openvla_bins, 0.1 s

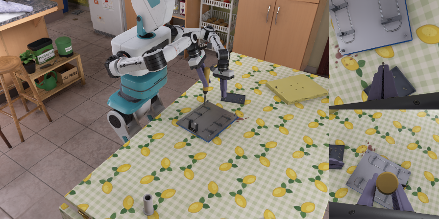R 225 -142 1644, 40 82 42, -40 56 -73, 31. L 367 -89 1904, 11 90 42, -65 -26 71, 2. Base. Camera 1153, -2 -79 -61

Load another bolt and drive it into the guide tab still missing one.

127 130 130 129 127 128 1 114 136 117 107 109 133 0 128 128 128
